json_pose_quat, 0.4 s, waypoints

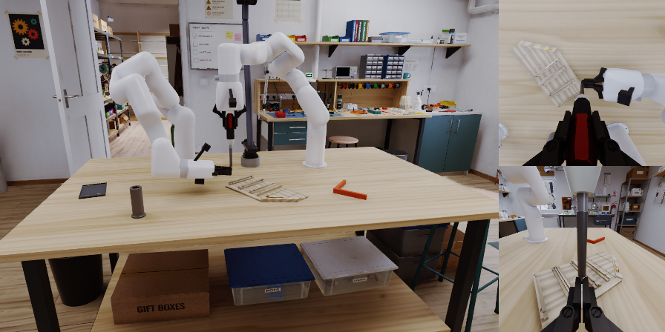R 364 -167 854, 0 99 -10, 100 0 0, 2. L 365 -145 1048, 1 1 -100, 0 -100 -1, 28. Camera 1562 -283 1245, -94 17 -30, 17 98 0
{"right": {"position": [0.364, -0.167, 0.854], "rotation": [0.473, -0.525, -0.525, -0.474], "gripper": 0.002}, "left": {"position": [0.365, -0.145, 1.048], "rotation": [0.005, -1.000, 0.000, -0.004], "gripper": 0.028}}

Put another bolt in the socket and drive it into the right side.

{"right": {"position": [0.364, -0.167, 0.855], "rotation": [0.474, -0.525, -0.524, -0.474], "gripper": 0.000}, "left": {"position": [0.366, -0.144, 1.040], "rotation": [0.003, -1.000, 0.000, -0.004], "gripper": 0.000}}
